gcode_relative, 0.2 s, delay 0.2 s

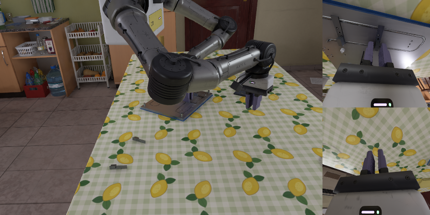R 481 -278 159, 0 -1 -100, -89 46 -1, 12. L 215 -1 34, 0 0 -100, -35 -94 0, 18. Base. Camera 389 -1094 571, -24 85 -47, 97 24 -6

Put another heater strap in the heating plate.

T1 G91 G1 X2.5 Y-28.5 Z-23.7 A-3.6 B2.6 C-2.1 S44.1
T2 G91 G1 X6.4 Y10.1 Z12.1 A0.0 B0.0 C2.5 S17.5
